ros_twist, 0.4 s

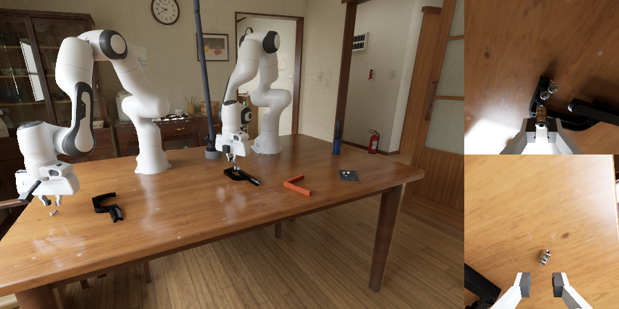R 377 -736 811, 0 0 -100, -41 -91 0, 26. L 287 3 829, 0 0 -100, 90 43 0, 13. Camera 1354 -440 1218, -88 37 -30, 39 92 -3

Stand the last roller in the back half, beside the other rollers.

right_twist: {linear: {x: 0.000, y: 0.000, z: 0.000}, angular: {x: 0.00, y: 0.00, z: 0.00}}
right_gripper: {position: 0.026}
left_twist: {linear: {x: 0.002, y: -0.004, z: -0.013}, angular: {x: -0.04, y: -0.05, z: 0.00}}
left_gripper: {position: 0.011}
